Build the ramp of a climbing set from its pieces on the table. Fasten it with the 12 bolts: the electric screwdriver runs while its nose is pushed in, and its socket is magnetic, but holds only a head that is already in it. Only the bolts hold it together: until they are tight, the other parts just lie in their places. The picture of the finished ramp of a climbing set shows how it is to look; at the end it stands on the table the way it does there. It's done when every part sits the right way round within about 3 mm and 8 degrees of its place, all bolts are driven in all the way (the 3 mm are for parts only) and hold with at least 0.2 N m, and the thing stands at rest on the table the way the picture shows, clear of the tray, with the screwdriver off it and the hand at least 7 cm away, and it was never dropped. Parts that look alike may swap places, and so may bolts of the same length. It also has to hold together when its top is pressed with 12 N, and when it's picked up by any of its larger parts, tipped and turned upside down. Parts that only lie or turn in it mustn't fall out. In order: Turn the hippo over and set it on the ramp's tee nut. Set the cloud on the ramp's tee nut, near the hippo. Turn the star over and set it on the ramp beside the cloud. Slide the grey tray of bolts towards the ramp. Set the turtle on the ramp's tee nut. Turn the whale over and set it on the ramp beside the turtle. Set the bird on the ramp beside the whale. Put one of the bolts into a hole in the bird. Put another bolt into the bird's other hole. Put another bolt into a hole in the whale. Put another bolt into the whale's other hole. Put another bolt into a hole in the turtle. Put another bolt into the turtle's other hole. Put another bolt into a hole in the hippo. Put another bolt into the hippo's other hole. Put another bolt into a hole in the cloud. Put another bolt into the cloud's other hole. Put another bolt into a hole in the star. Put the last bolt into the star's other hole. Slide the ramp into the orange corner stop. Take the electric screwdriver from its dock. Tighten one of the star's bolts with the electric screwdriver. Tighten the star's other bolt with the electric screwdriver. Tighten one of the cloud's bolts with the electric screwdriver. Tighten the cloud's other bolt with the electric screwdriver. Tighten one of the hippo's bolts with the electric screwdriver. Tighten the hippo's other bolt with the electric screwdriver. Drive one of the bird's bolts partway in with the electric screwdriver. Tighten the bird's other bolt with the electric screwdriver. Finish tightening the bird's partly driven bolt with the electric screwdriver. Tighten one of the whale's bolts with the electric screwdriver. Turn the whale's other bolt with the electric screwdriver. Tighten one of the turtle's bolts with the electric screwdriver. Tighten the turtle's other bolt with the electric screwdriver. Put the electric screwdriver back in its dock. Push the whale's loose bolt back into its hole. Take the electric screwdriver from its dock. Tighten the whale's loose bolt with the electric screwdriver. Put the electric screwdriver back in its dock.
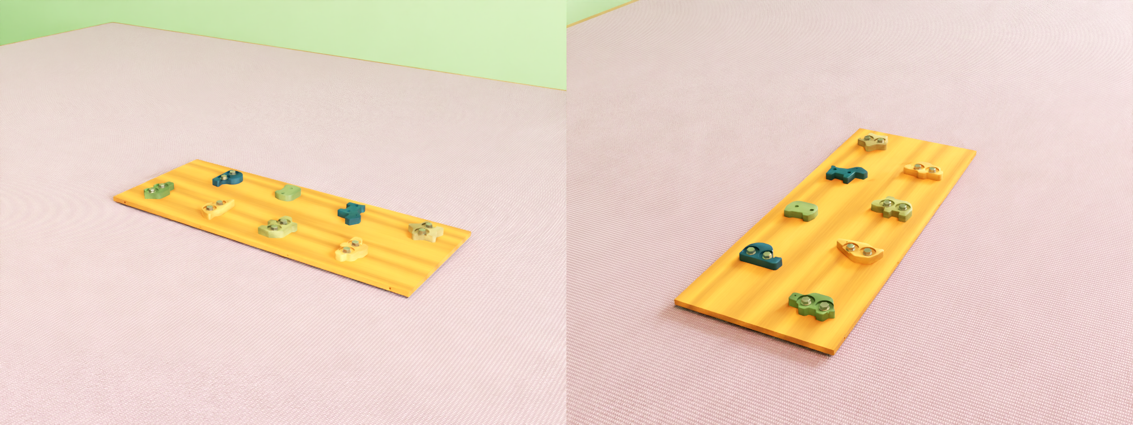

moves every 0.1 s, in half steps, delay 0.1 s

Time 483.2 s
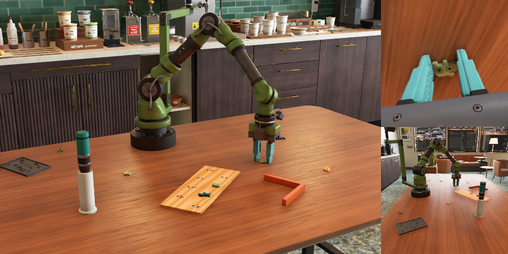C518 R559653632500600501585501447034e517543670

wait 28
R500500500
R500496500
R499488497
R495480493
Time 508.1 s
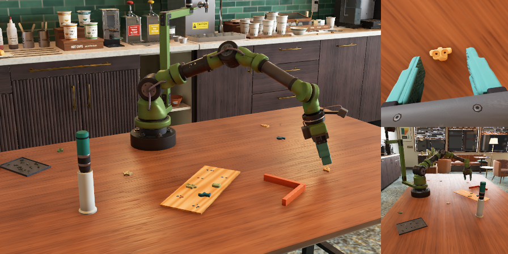C518 R608644612532595495490498400058e533567664

R518512504502504496500
R504510500501502498500
hold
hold
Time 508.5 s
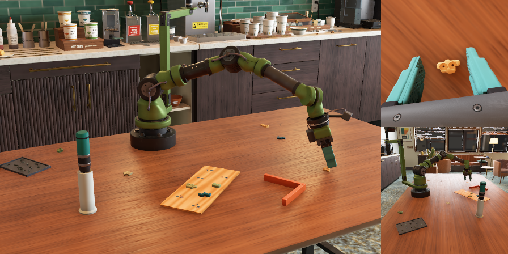C518 R611647613534594496487501401058e534571663

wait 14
R500500500500500500496
R501504498
R501510498
R501512498498502499500
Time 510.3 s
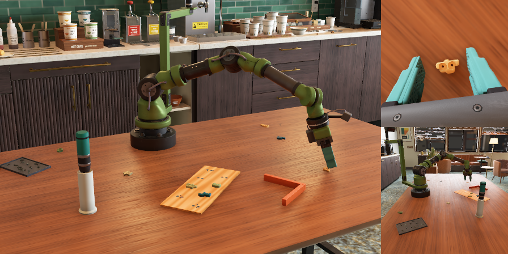C518 R611647613534594496487501401058e534571662

R499512497
R498512499500500500496
R500512500
R500510500500500500496
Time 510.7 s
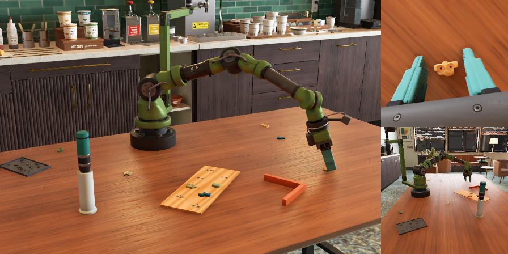C518 R611650613534594496487500401050e535572662

R500508500
hold
R500502500500500500496
hold
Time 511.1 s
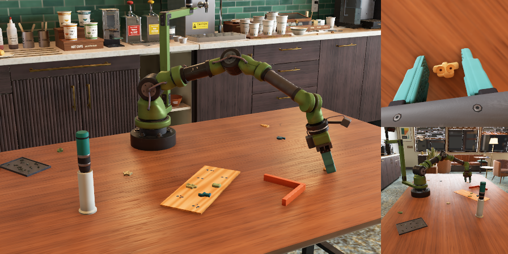C518 R611651613534594495487500401042e535573662

R500500500500500500496
hold
R500500500500500500496
hold
